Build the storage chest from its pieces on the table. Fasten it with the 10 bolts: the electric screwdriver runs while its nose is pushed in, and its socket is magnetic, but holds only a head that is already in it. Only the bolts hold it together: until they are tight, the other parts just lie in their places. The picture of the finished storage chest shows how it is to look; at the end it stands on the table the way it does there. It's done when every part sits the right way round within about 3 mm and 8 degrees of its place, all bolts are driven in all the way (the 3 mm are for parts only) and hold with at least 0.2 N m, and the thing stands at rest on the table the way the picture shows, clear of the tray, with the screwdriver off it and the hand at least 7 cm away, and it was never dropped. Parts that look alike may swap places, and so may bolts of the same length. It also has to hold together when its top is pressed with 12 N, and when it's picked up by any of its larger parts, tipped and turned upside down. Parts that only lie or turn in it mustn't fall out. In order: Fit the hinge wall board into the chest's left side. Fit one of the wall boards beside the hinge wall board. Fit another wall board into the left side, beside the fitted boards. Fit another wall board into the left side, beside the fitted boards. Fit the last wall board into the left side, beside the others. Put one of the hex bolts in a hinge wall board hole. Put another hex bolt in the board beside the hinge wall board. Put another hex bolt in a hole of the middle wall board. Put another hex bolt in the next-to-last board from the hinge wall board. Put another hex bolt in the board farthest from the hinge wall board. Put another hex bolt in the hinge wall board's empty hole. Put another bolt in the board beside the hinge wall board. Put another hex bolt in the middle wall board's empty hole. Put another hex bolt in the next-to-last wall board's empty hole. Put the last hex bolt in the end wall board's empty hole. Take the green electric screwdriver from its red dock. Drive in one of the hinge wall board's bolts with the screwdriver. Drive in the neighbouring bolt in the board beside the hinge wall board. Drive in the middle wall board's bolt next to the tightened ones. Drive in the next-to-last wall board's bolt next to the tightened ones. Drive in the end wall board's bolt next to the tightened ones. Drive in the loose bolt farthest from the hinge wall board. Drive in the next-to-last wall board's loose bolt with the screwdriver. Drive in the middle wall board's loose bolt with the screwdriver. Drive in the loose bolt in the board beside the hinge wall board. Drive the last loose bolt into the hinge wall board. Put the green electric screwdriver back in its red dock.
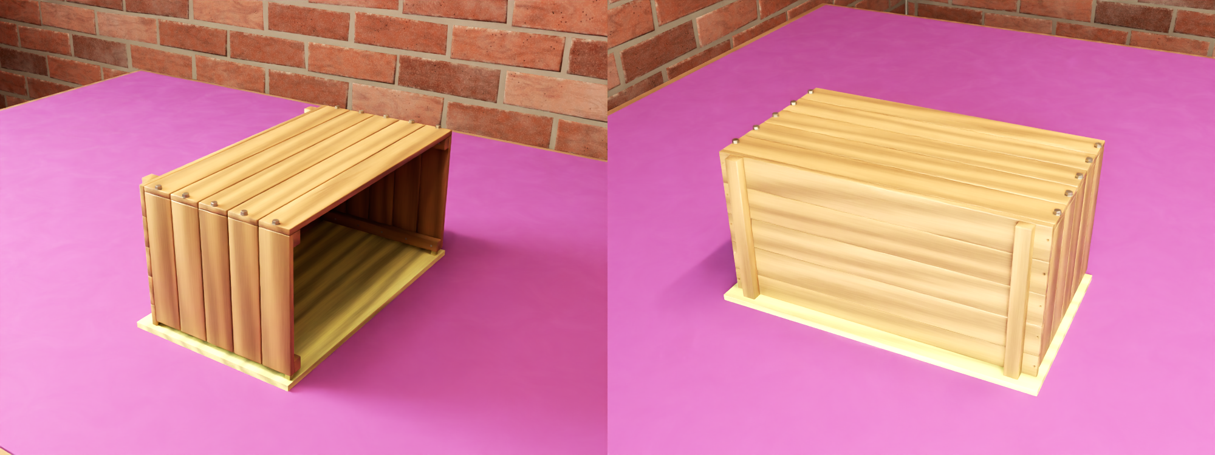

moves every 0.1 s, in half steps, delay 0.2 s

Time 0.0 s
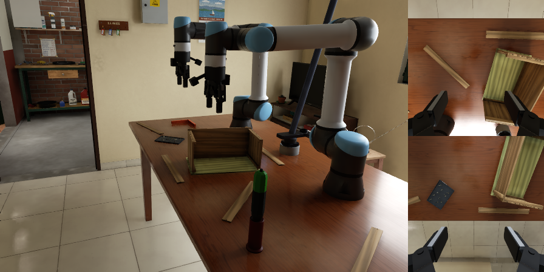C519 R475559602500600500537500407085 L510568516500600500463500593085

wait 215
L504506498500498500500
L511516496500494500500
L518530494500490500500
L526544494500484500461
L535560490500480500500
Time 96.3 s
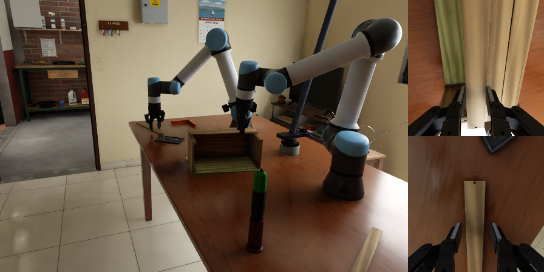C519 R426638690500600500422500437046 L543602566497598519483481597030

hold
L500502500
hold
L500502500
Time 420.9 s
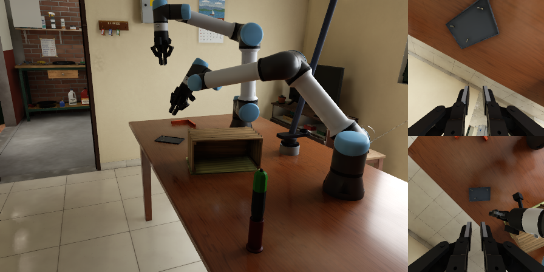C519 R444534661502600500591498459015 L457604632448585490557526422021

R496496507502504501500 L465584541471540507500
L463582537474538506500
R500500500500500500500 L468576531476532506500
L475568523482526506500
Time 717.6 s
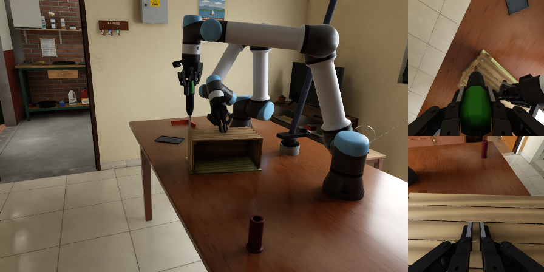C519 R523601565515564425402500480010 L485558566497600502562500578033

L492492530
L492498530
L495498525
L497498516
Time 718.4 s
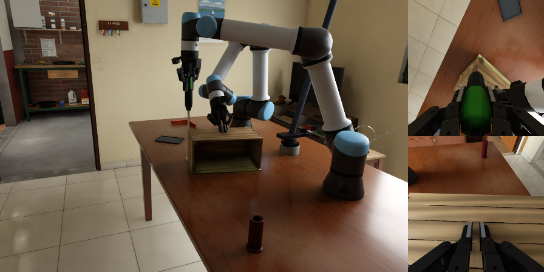C519 R523601565515564425402500480010 L483557574497600502562500578033

hold
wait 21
L500498500
L500502500
L501506498
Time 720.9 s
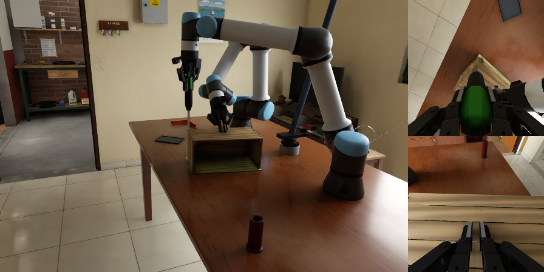C519 R523601565515564425402500480010 L483557574497600502562500578033

L501508498
L501506498
L500508500
L498510499
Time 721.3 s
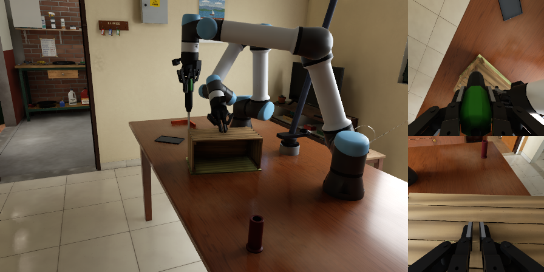C519 R523601565515564425402500480010 L483558574497600502562500578033

R500508500
L500508500
hold
R500506500 L500508500
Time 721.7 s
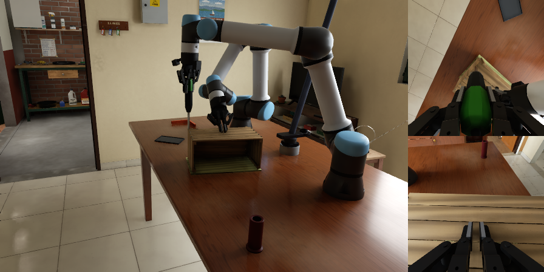C519 R523601565515564425402500480010 L483559574497600502562500578033

hold
L498508499
hold
L500510500
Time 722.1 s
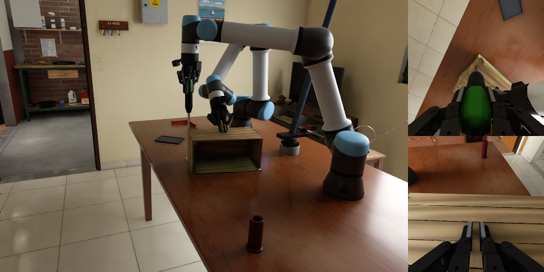C519 R523601565515564425402500480010 L483560574497600502562500578033

hold
R500508500
hold
L500510500
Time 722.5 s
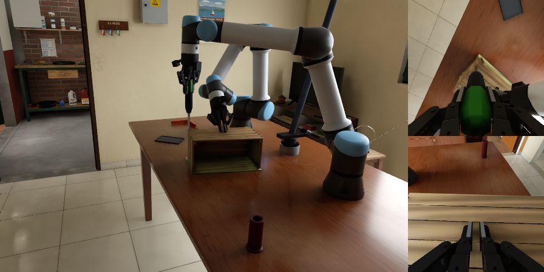C519 R523601565515564425402500480010 L483560574497600502562500578033

hold
R500506500
hold
L498510499
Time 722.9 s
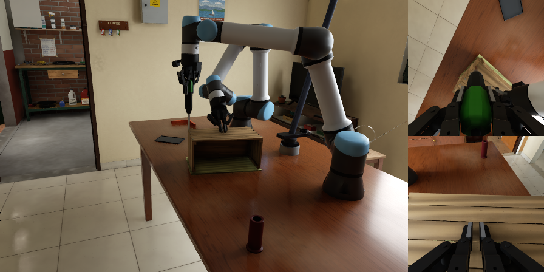C519 R523601565515564425402500480010 L483560574497600502562500578033

hold
hold
R500508500
hold
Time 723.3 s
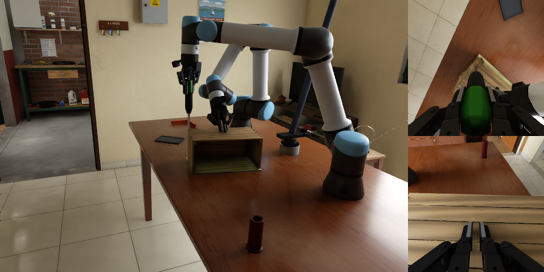C519 R523601565515564425402500480010 L483560574497600502562500578033

hold
R500506500 L500510500
hold
hold
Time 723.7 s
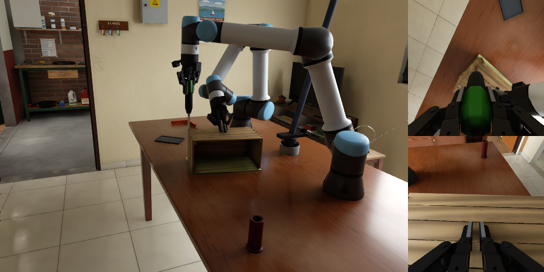C519 R523601565515564425402500480010 L483560574497600502562500578033

hold
R500508500
hold
L500510500
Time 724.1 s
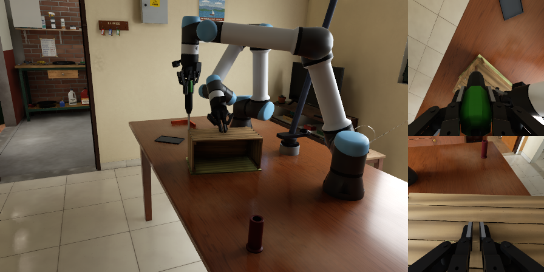C519 R523601565515564425402500480010 L483560574497600502562500578033

R500506500
hold
hold
hold
